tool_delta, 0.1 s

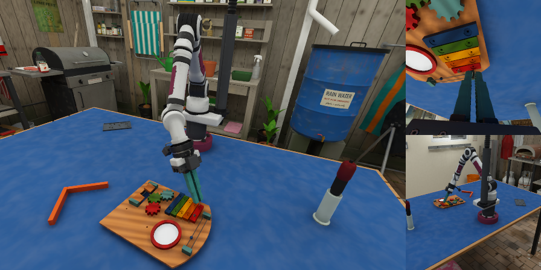R 13 421 410, 34 89 -31, 73 -4 68, 6. Camera 485, 3 46 89, 100 -7 0

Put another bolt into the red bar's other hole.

R503500507501500499494
